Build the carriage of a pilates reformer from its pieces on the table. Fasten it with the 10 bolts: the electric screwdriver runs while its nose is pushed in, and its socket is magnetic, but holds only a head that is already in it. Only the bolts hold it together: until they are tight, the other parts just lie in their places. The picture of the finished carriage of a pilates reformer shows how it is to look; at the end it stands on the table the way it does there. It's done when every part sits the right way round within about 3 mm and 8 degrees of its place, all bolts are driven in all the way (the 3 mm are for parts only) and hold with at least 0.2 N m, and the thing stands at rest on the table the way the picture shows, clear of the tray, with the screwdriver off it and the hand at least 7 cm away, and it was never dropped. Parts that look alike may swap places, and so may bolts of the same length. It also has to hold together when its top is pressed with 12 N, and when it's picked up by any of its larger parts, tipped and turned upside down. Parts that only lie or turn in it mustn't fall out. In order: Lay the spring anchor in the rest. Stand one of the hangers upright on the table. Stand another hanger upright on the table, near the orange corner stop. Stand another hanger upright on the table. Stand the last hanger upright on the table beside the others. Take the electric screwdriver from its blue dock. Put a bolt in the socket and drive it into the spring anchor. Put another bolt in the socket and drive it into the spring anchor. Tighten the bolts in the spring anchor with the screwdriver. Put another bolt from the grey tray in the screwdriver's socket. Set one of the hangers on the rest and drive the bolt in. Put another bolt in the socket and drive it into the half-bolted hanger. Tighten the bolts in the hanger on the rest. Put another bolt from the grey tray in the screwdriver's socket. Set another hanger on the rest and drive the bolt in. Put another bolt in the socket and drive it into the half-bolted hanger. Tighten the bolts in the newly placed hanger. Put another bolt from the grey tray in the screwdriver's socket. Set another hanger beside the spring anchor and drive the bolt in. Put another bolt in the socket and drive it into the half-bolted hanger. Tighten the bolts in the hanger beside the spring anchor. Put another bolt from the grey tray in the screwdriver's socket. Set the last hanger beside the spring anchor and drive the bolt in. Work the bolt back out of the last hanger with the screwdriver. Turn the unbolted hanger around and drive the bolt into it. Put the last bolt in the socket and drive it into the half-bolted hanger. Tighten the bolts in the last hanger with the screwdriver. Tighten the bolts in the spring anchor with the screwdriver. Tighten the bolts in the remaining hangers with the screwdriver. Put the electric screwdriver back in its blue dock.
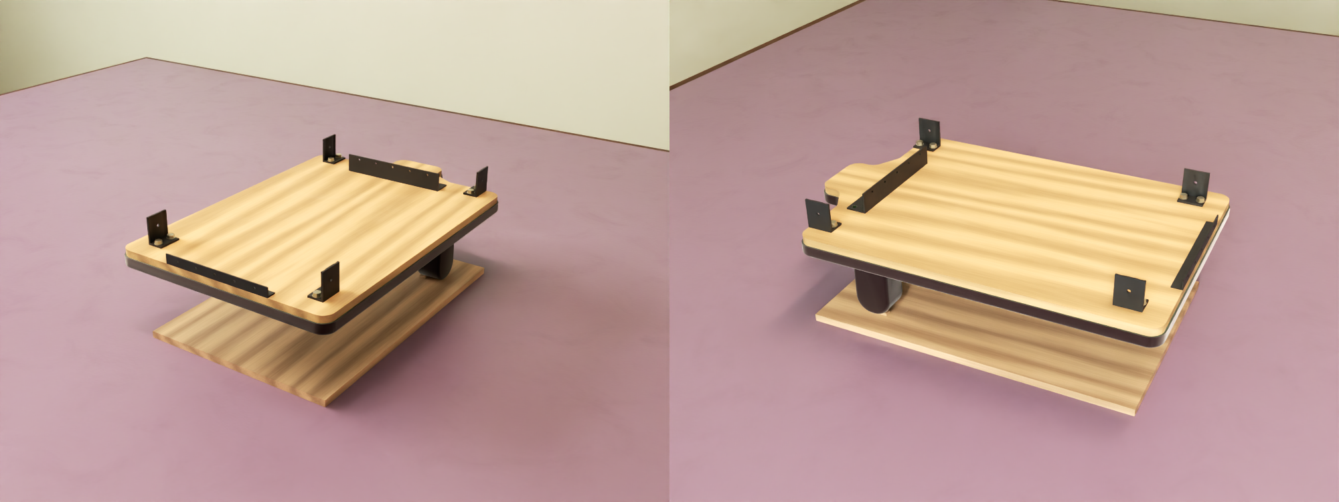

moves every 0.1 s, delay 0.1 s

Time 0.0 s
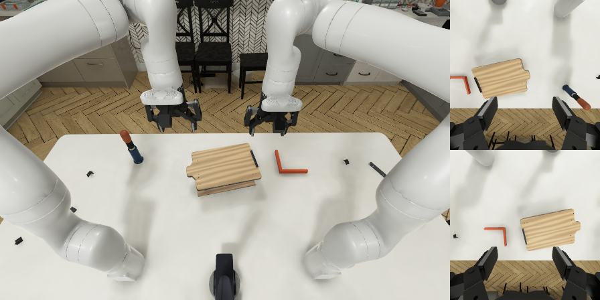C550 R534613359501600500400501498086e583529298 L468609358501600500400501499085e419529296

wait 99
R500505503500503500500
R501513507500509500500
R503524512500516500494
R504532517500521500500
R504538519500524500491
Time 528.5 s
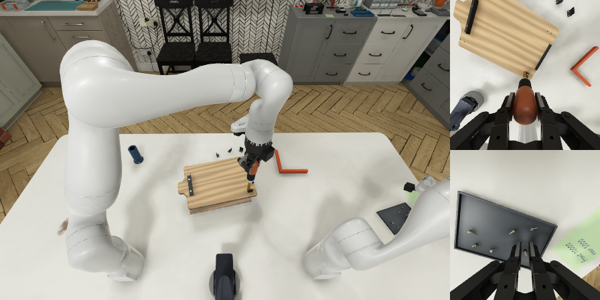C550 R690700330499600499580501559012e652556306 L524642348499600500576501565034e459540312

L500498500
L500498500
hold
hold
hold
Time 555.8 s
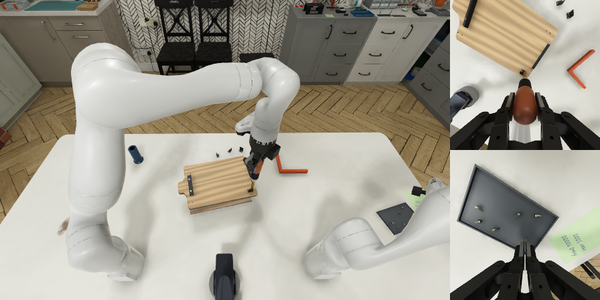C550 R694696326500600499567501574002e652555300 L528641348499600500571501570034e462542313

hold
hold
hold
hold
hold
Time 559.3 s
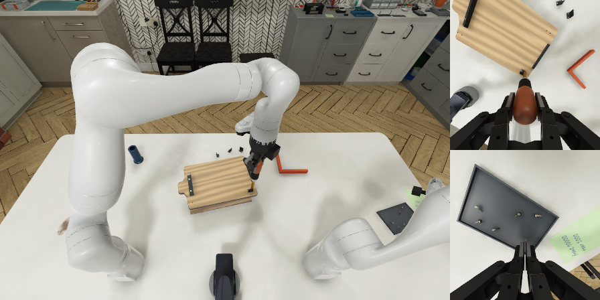C550 R694696326500600499567501574002e652555300 L528642348499600500571501570034e462542313

hold
hold
hold
L500503501
L500508501
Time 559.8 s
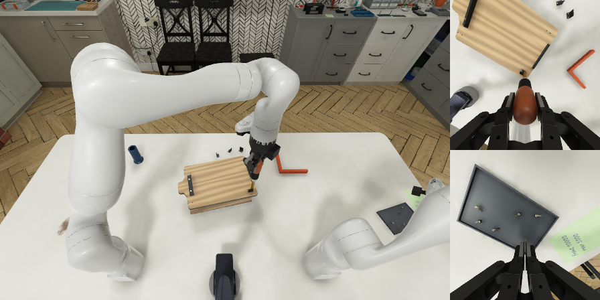C550 R694696326500600499567501574002e652555300 L528642348499600500571501570034e462542313

L499510501
L499508500
L499503500
L500500500
L500498500
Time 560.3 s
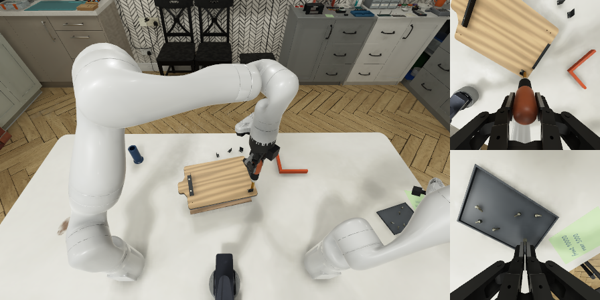C550 R694696326500600499567501574002e652555300 L528642349499600500571501570034e462542313

L500499500
hold
hold
hold
hold
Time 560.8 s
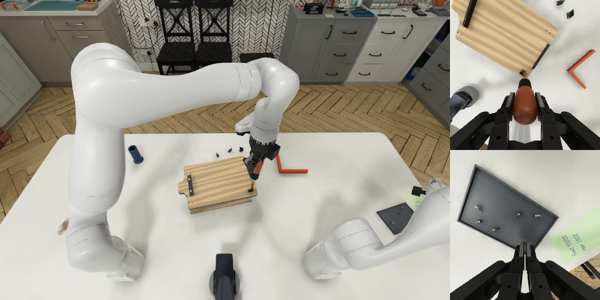C550 R694696326500600499567501574002e652555300 L528642348499600500571501570034e462542313

hold
hold
hold
hold
hold
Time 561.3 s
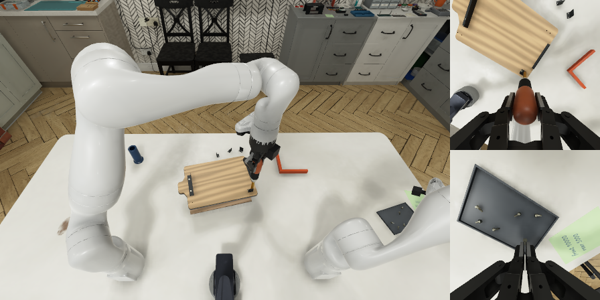C550 R694696326500600499567501574002e652555300 L528642348499600500571501570034e462542313

hold
hold
hold
hold
hold
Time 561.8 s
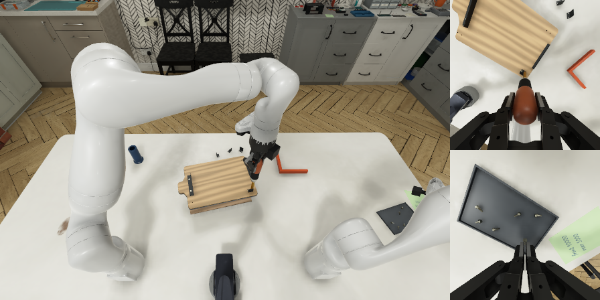C550 R694696326500600499567501574002e652555300 L528642348499600500571501570034e462542313

hold
hold
hold
hold
hold
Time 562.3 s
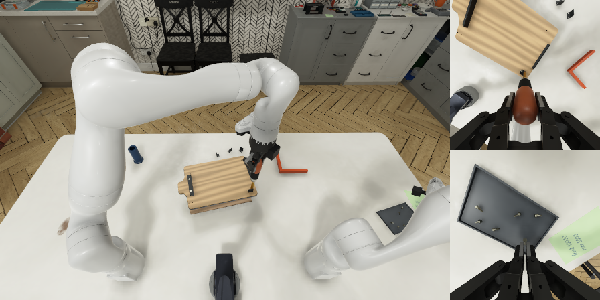C550 R694696326500600499567501574002e652555300 L528642348499600500571501570034e462542313

hold
hold
hold
hold
L500501500
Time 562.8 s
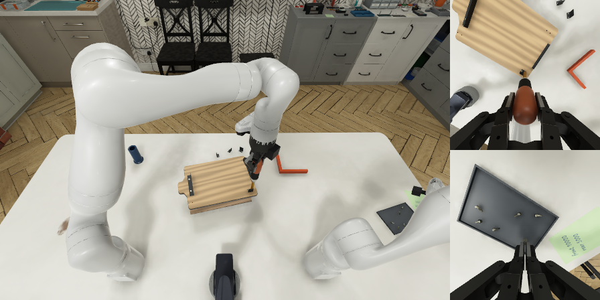C550 R694696326500600499567501574002e652555300 L528642348499600500571501570034e462542313

L500506500
L500511501
L500506501
L500498500
L499497500
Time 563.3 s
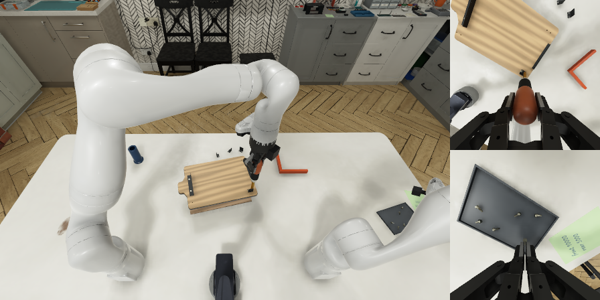C550 R694696326500600499567501574002e652555300 L528642349499600500571501570034e462542314

L500499500
hold
hold
hold
hold
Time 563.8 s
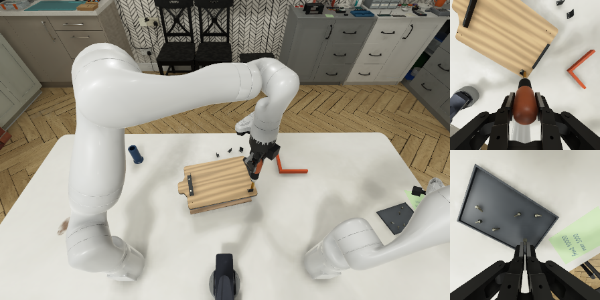C550 R694696326500600499567501574002e652555300 L528642349499600500571501570034e462542313

hold
hold
hold
hold
hold
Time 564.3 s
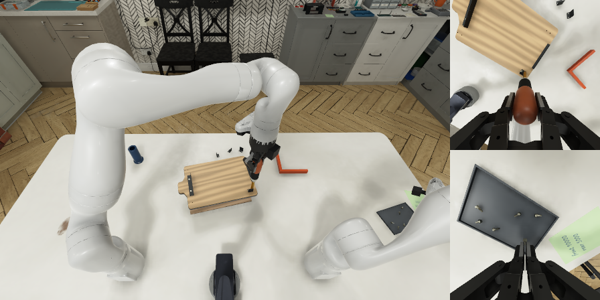C550 R694696326500600499567501574002e652555300 L528642349499600500571501570034e462542313

hold
hold
hold
hold
hold
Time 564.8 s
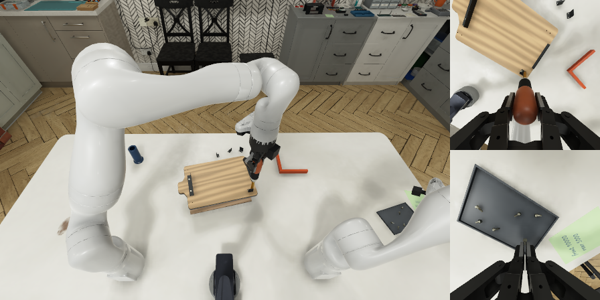C550 R694696326500600499567501574002e652555300 L528642349499600500571501570034e462542313

hold
hold
hold
hold
hold
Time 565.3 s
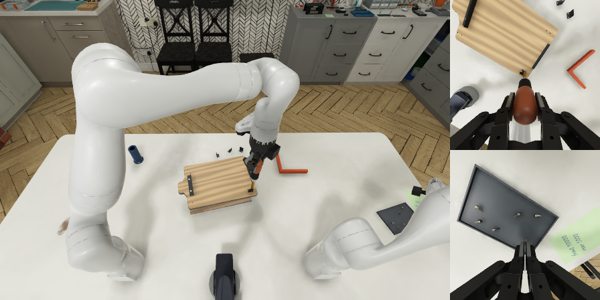C550 R694696326500600499567501574002e652555300 L528642349499600500571501570034e462542313

hold
hold
hold
hold
L500503500
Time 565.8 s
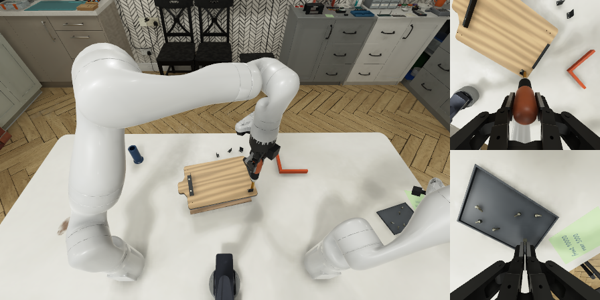C550 R694696326500600499567501574002e652555300 L528642349499600500571501570034e462542313

L500510501
L500509501
L500500501
L499496500
L500497499
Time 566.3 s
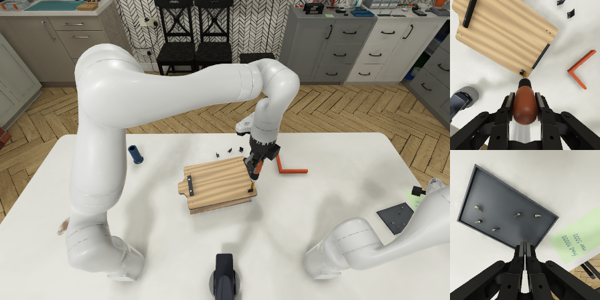C550 R694696326500600499567501574002e652555300 L528642349498600500571501570034e462542314

hold
hold
L500498500
hold
hold
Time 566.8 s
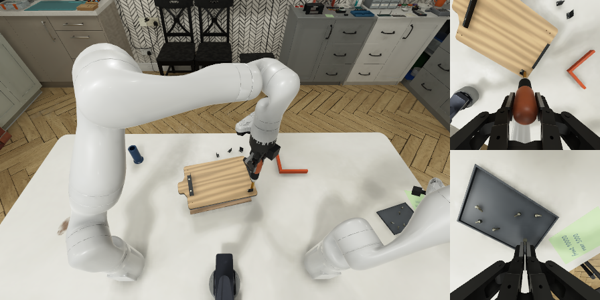C550 R694696326500600499567501574002e652555300 L528642349499600500571501570034e462542313

hold
hold
hold
hold
hold
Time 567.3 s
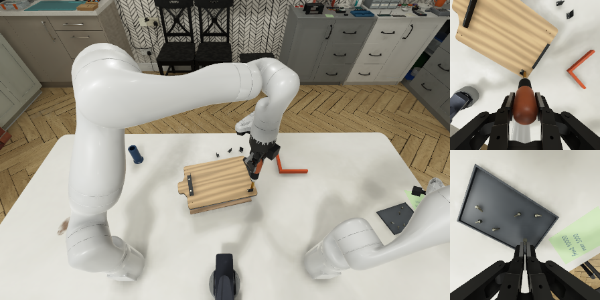C550 R694696326500600499567501574002e652555300 L528642349499600500571501570034e462542313

hold
hold
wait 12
L500501500
L500508500
L500511501
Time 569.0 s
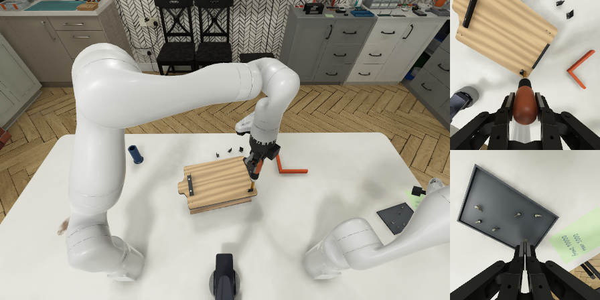C550 R694696326500600499567501574002e652555300 L528642349499600500571501570034e462542313

L500505501
L499497500
L499497500
L499497500
hold
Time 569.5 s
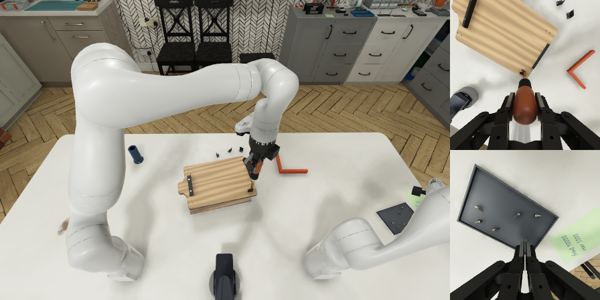C550 R694696326500600499567501574002e652555300 L528642349499600500571501570034e462542313

hold
hold
hold
hold
hold
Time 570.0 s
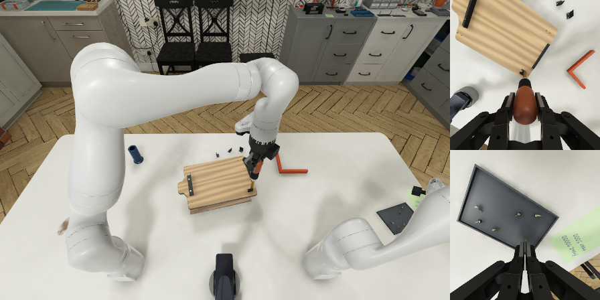C550 R694696326500600499567501574002e652555300 L528642349499600500571501570034e461542313

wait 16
L500500500
L500505500
L500511501
L501508501
L500499500
L501497500
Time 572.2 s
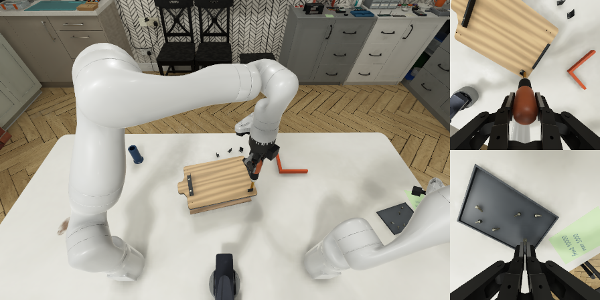C550 R694696326500600499567501574002e652555300 L528642349499600500570501571034e462542313

L501497499
hold
L500498500
hold
hold
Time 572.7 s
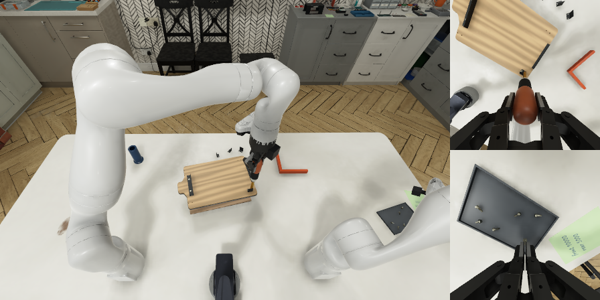C550 R694696326500600499567501574002e652555300 L528642349498600500571501570034e462542313

hold
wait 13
L500499500500500499500
hold
hold
hold
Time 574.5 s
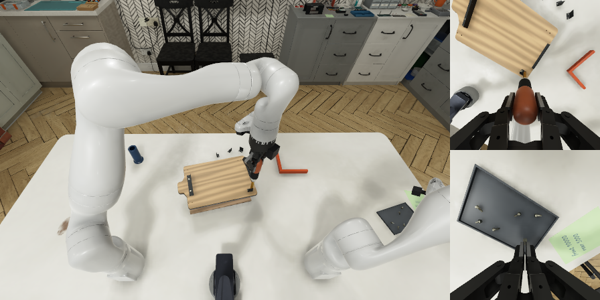C550 R694696326500600499567501574002e652555300 L528642349499600500571501570034e462542313

hold
L501500500
L501505500
L500508500
L500508500
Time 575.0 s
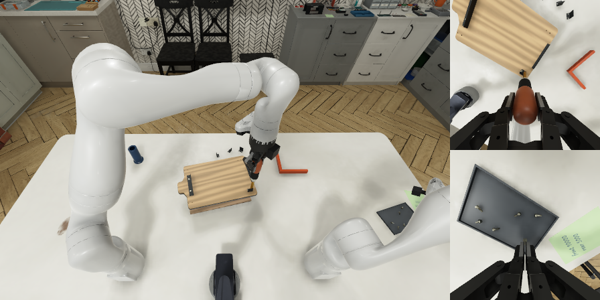C550 R694696326500600499567501574002e652555300 L528642349499600500571501570034e462542313

L500505500
L501501500
L501498500
L500498500
L500497500
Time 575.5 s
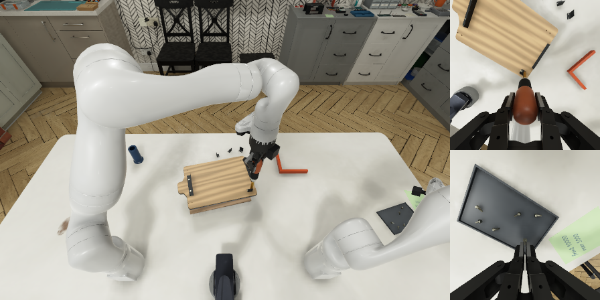C550 R694696326500600499567501574002e652555300 L528642349498600500571501571034e462542313

hold
hold
hold
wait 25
L500499500500499499500
L500499500500497499500
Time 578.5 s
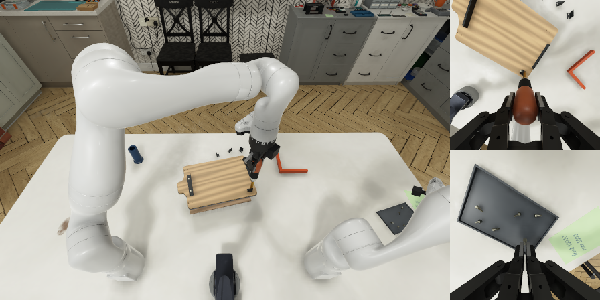C550 R694696326500600499567501574002e652555300 L528642349499600500571501570034e462542313

L500498500500496499500
L501497500500495500500
L501496500500498500500
L500495500500502499500
L499496500500502499500
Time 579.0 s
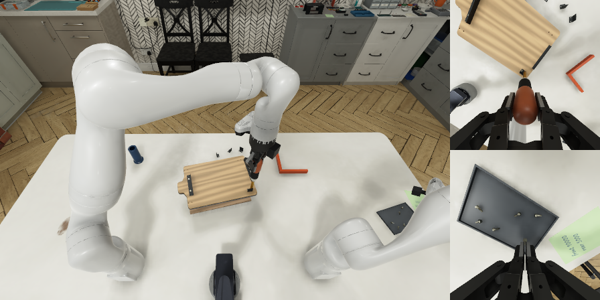C550 R694696326500600499567501574002e652555300 L528641349499600500567501574034e462542313

L499497500500498500500
L500498499500497501500
hold
hold
L499499501
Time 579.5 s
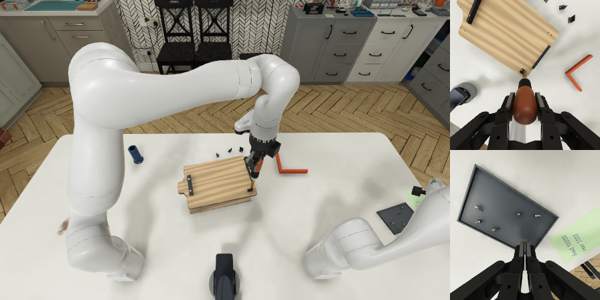C550 R694696326500600499567501574002e652555300 L528640349499600500566500575034e461541312

hold
hold
hold
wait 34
L498500499
L494500498
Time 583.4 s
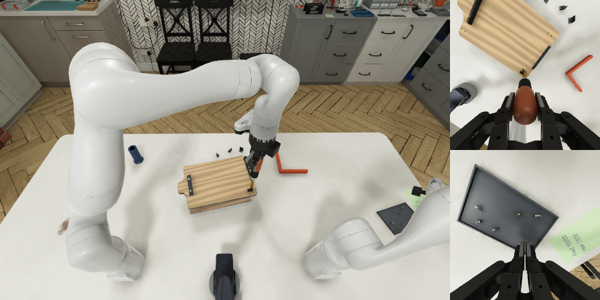C550 R694696326500600499567501574002e652555300 L527640349499600500566501575034e461541313

L492501498
L493501499
L495502499
L498500499
L500500500
